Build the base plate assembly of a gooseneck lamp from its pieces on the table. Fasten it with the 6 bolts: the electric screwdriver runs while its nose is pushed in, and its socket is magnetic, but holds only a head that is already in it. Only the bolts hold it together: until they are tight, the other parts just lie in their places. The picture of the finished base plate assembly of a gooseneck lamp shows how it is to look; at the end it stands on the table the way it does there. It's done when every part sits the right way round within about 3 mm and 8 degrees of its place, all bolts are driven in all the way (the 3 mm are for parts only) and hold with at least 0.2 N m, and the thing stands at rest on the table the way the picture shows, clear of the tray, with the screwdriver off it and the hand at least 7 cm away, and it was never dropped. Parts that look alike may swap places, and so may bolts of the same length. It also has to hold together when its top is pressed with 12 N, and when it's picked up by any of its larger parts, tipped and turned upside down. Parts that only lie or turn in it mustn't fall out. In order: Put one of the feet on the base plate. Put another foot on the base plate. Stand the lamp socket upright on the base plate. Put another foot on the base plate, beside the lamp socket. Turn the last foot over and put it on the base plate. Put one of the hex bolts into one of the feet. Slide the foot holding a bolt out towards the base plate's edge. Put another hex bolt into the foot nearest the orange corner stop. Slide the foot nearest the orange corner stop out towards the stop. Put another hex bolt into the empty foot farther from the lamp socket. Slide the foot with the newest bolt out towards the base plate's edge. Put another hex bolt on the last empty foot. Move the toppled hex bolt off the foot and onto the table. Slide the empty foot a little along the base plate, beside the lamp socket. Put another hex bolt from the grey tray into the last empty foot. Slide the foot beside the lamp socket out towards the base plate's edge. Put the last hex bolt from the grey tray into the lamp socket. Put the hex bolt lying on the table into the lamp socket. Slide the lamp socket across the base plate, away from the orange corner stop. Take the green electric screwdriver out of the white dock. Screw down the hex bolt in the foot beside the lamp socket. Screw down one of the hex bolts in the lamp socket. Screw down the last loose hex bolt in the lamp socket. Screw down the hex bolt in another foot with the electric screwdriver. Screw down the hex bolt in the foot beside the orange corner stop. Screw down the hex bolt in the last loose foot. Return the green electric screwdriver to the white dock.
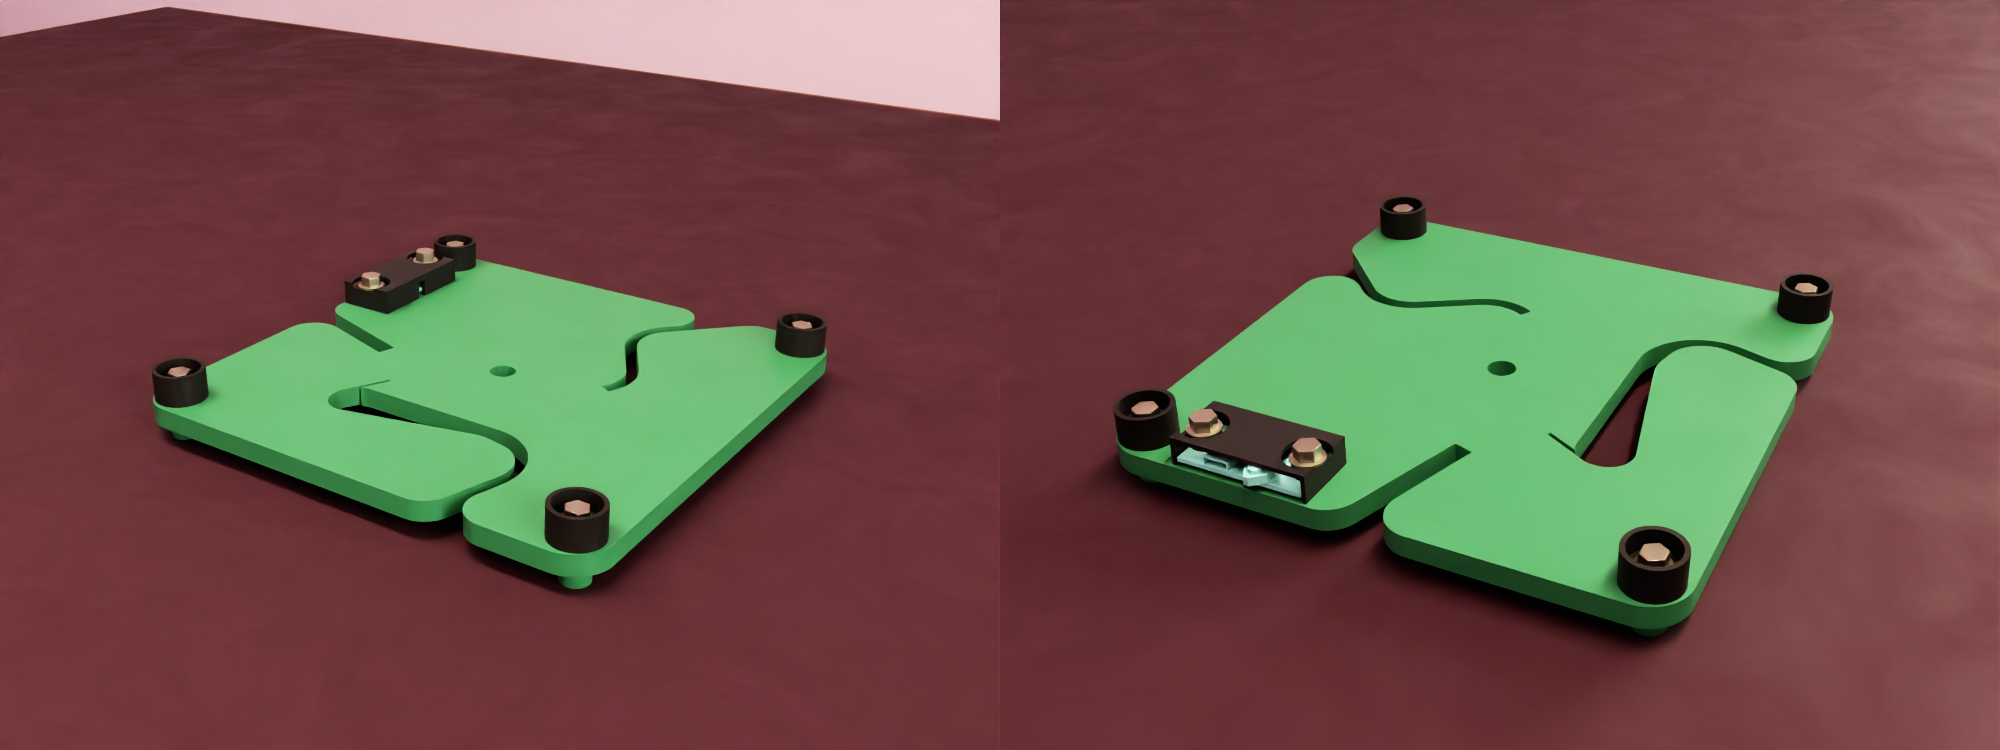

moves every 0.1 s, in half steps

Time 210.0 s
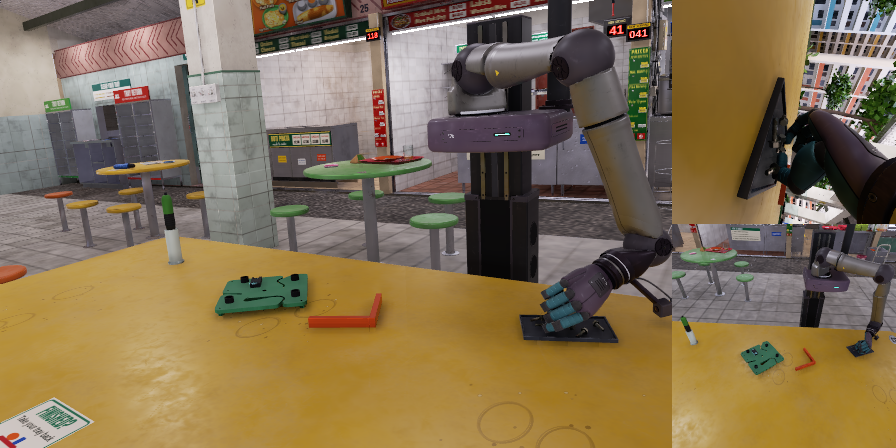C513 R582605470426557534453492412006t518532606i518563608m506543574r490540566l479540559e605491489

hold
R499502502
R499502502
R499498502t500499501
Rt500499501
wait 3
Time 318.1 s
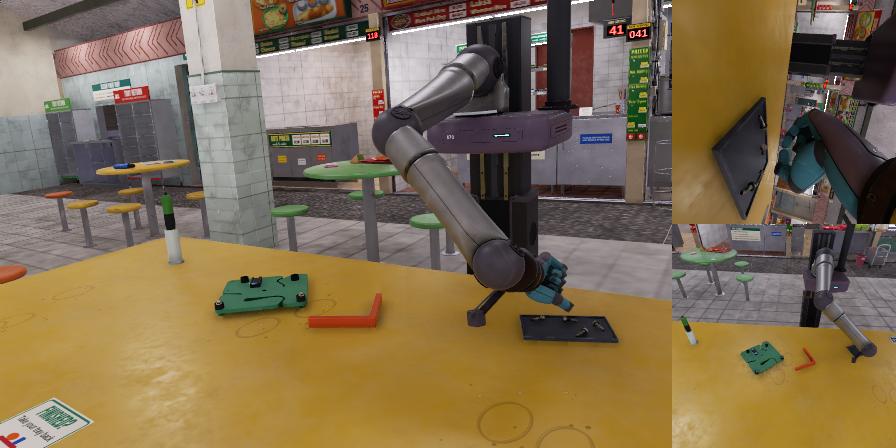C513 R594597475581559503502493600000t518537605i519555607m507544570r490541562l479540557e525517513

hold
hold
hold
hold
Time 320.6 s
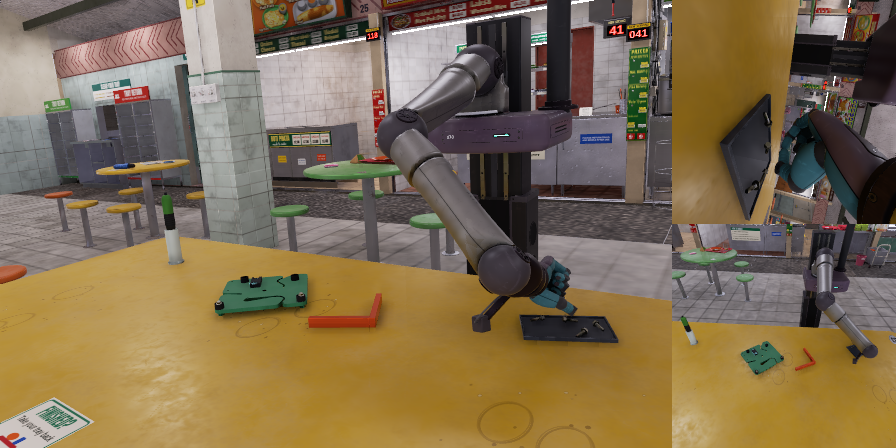C513 R597599474581558505499492600000t518539605i519553607m507544568r490541561l478540555e529519510

Rt500501500i500499500
Rt500501500
hold
Rt500501500i500499500
hold
Rt500501500
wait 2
Rt500501500
Ri500499500
hold
Ri500498499
Rt500502499
hold
R499496502
R500490500499500502500t500499500i500502500m499500502r500500501l501499501
R502482501498500506500t500494502i499507501r500500502l501499503
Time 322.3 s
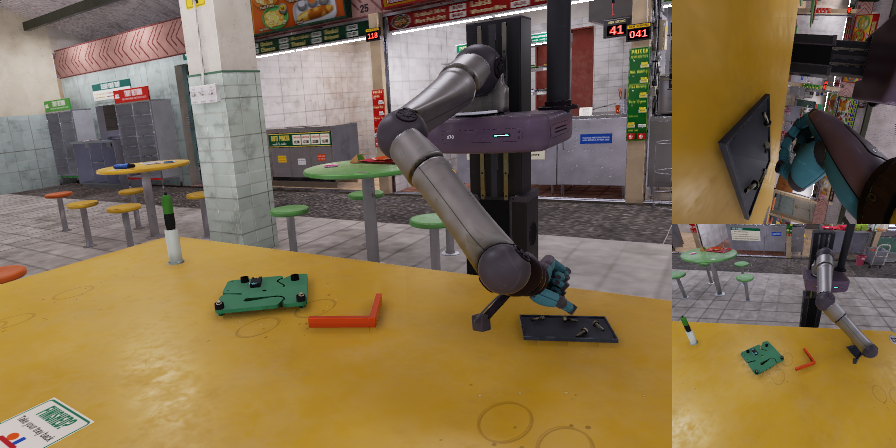C513 R597598474581558505500492600000t518539606i519553607m506544569r490541561l479540556e529519510

R504484501497500515500t500492501i499510500m500501504r500501504l500499504
R509488501497498522500t500493500i499508500m500500502l500499503
R512494501498498532500m500500502r500500502l500500502
R513494502496498538500m500500502
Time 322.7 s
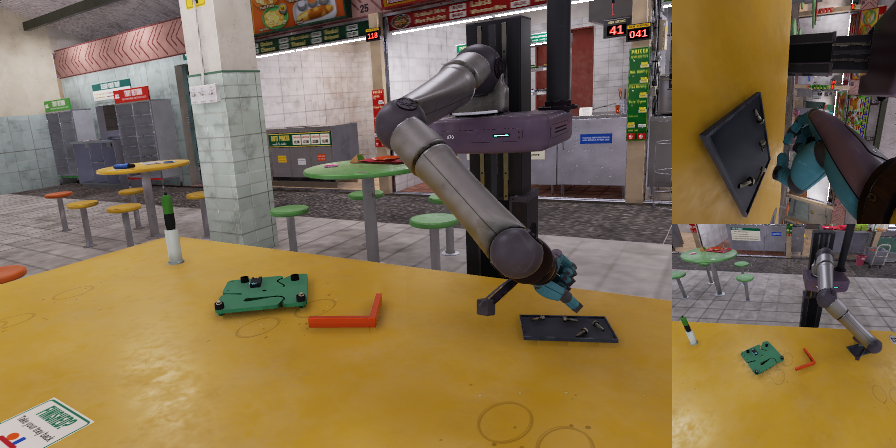C513 R598597474573568505500493600007t517532606i518562608m506544572r490541565l478539560e529514509

R514494505495498543500m500500502r500499501
R517494504494498544500
R517494504495496547500
R518494502495498547500
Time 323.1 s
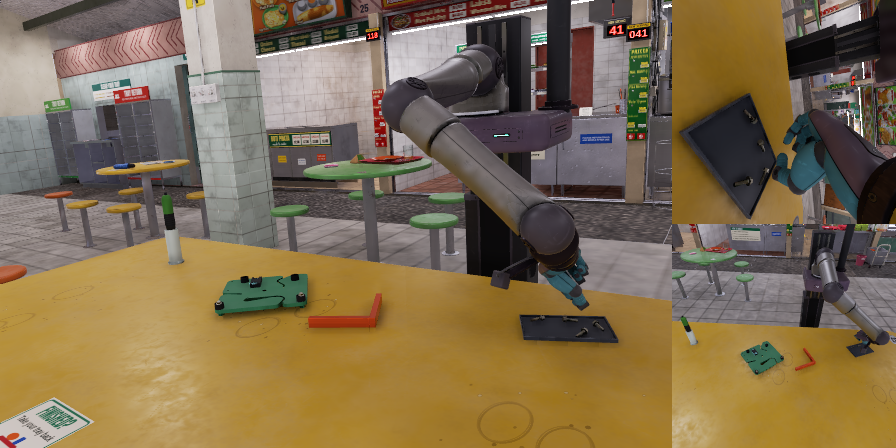C513 R599597474553585504499496600007t518531606i518563608m506544574r490540566l478539560e532505503

R518496502495498547500
R518496502495498547500
R519498503496498545500
R517498504496498545500
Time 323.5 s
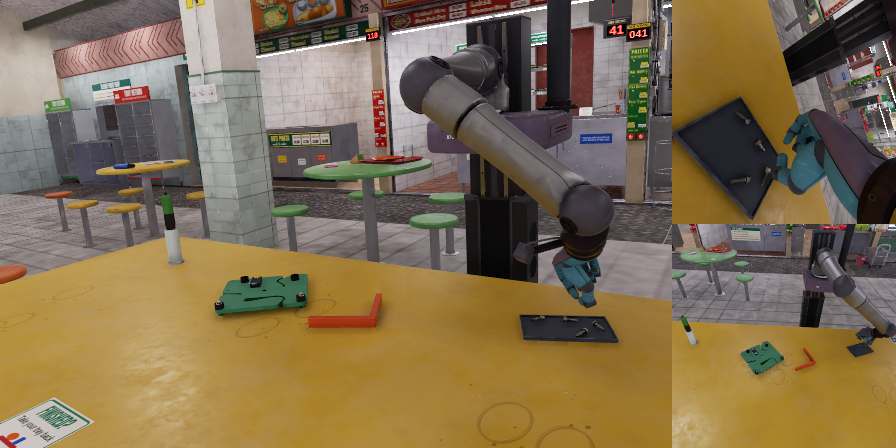C513 R602597474530595502499498600007t518531606i518563608m506544574r490540566l478539560e540496497

R517498504495500540500
R512498503496500534500
R509498504496500527500
R507498504498500521500
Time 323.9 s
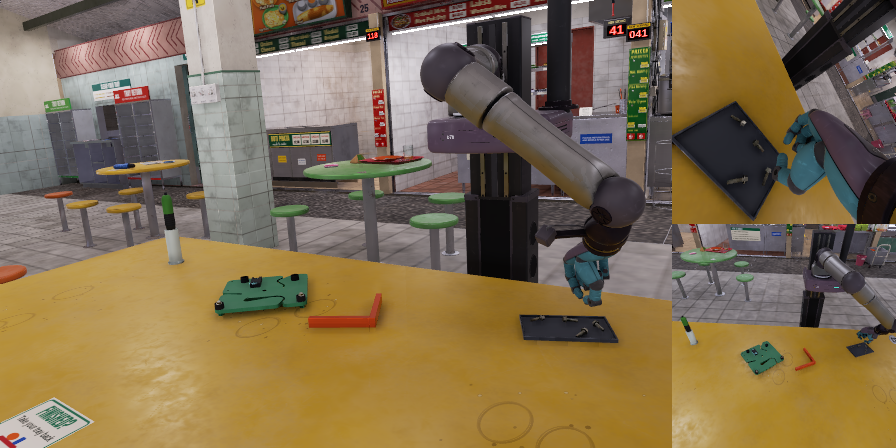C513 R603598474511599500499500600007t518531606i518563608m506544574r490540566l478539560e549492492

hold
hold
hold
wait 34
R499494502
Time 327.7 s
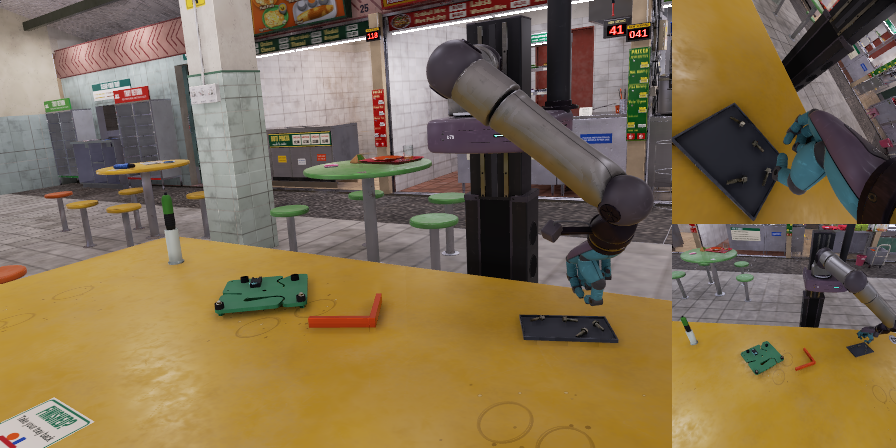C513 R603597474508600500499500600007t518531606i518563608m506544574r490540566l478539560e551491491

R499484502500502500500
R498484499500506500500
R497494498500512500500
R495506497500516500500
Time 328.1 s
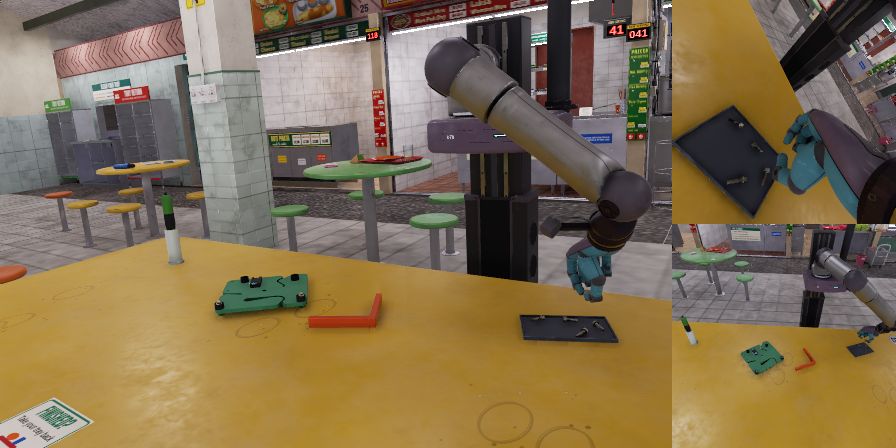C513 R603596474508600500502500600007t518531606i518563608m506544574r490540566l478539560e550490492

R496510495500516500500
R495510497500512500500
hold
hold
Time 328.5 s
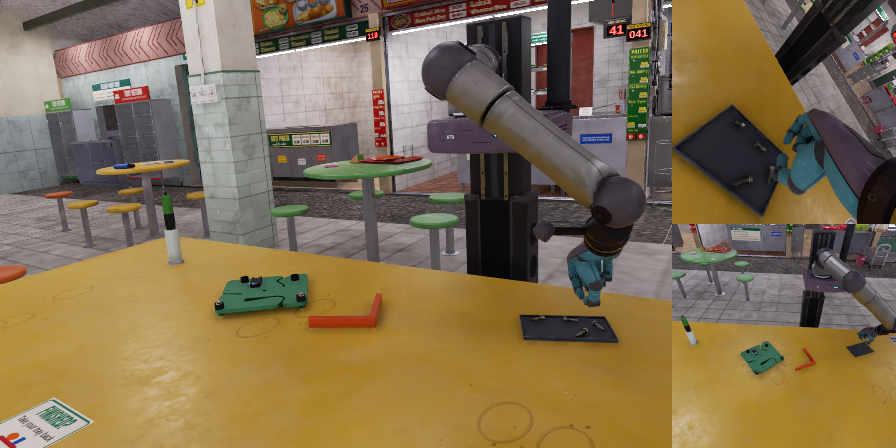C513 R602598473507600500509500600007t518531606i518563608m506544574r490540566l478539560e549491492

hold
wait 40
R499498502499500497500
R496498502498500492500
R492500504498500484500
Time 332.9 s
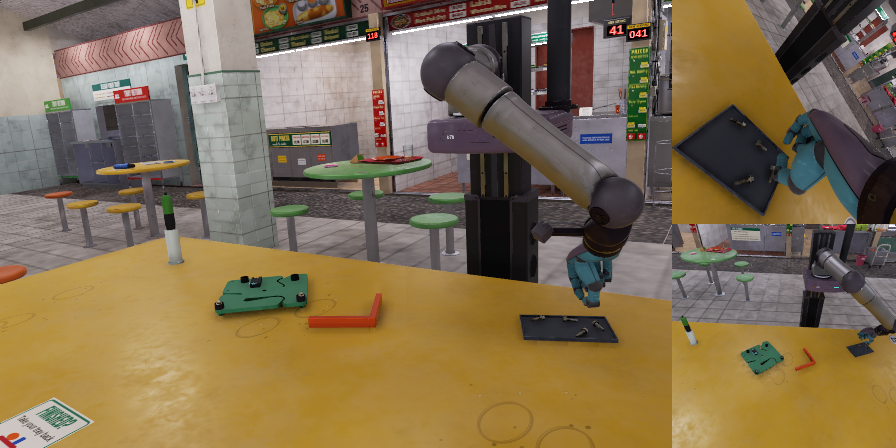C513 R602598473509600499510500600007t518531606i518563608m506544574r490540566l478539560e548492492

R489500505500500476500
R488502504500500468500
R485504504500500461500
R484506506500502457500
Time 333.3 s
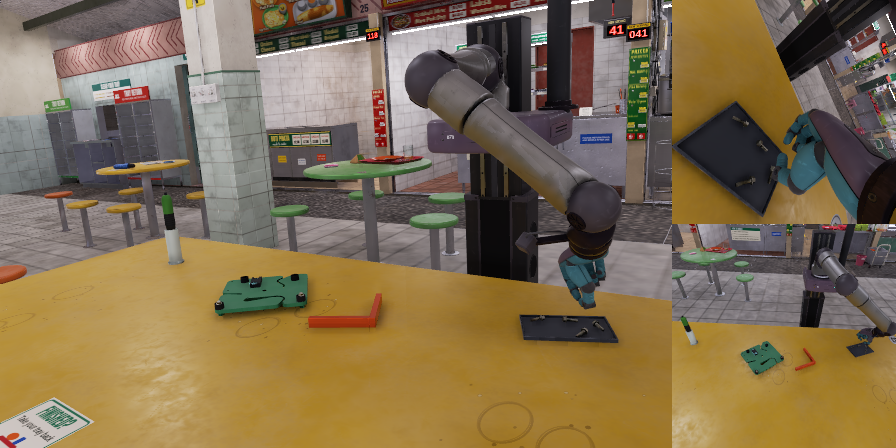C513 R601598473524597499509498600007t518531606i518563608m506544574r490540566l478539560e541495496

R482506505500502454500
R482508505499502451500
R482508505499502451500
R482510505499502451500
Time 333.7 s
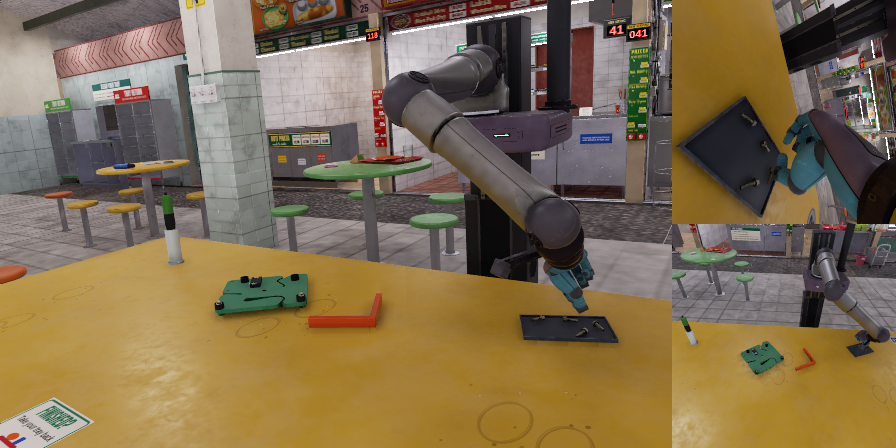C513 R599599474549587499510496599007t518531606i518563608m506544574r490540566l478539560e531503504

R482510505498502453500
R484510506500502454500
R485510504500504454500
R485510504500504457500
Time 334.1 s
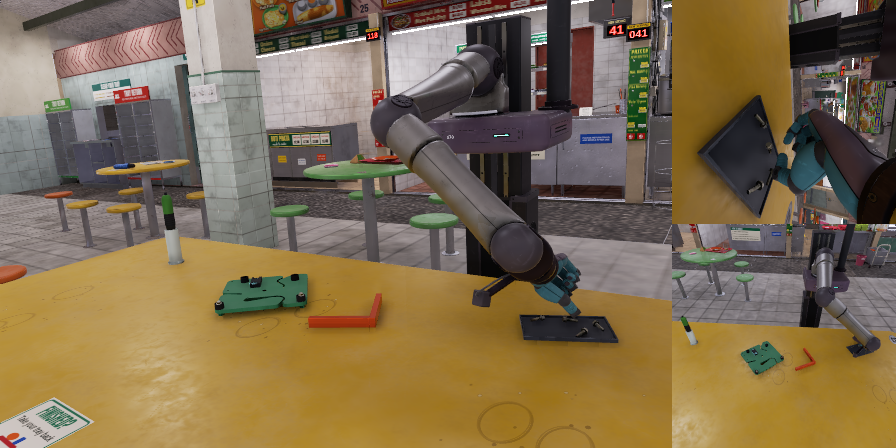C513 R597600474569572498510493599007t518531606i518563608m506544574r490540566l478539560e526513510

R487510505500504461500
R491514506500502471500e502554526
R497522505500502483500
R499522504500500490500e511540512
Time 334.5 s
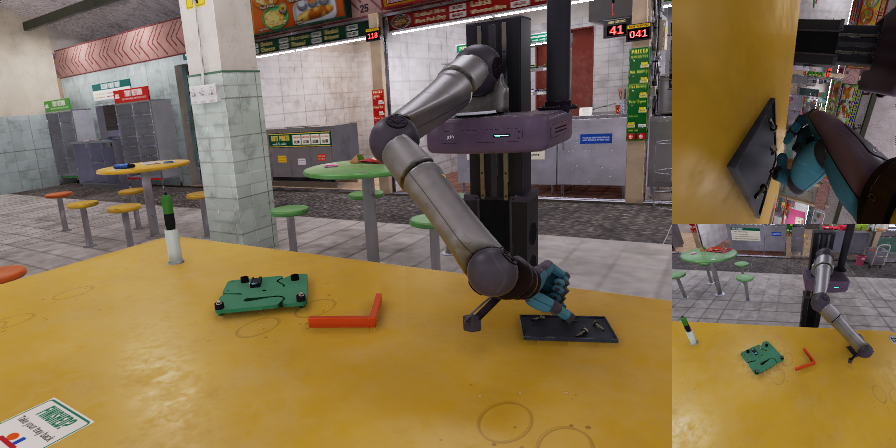C513 R596602474581558497510491599007t518531606i518563608m506544574r490540566l478539560e526522515

hold
hold
hold
R501500503
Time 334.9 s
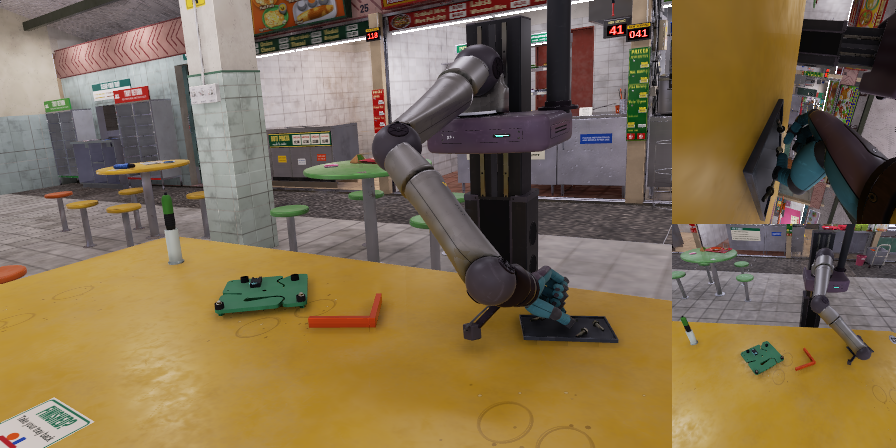C513 R596604475582557497510491599007t518531606i518563608m506544574r490540566l478539560e527525516

hold
hold
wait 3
R499500502
R497502501
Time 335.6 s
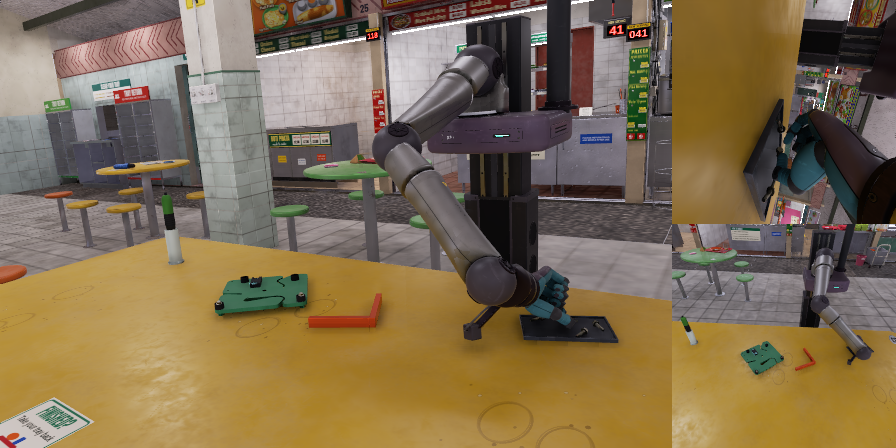C513 R596604475582557497510491599007t518531606i518563608m506544574r490540566l478539560e527525516

hold
R499504502
hold
R498504503
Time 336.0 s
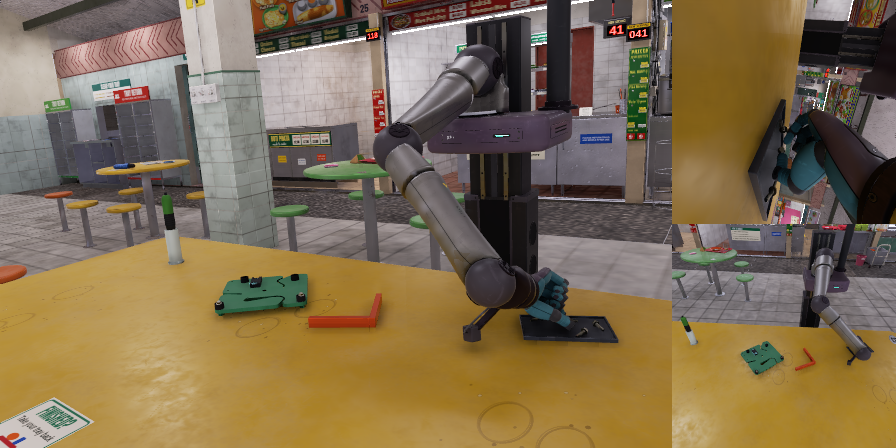C513 R596605475582557497510491599007t518531606i518563608m506544574r490540566l478539560e527526516

hold
R498502503
R501498503
R501498503
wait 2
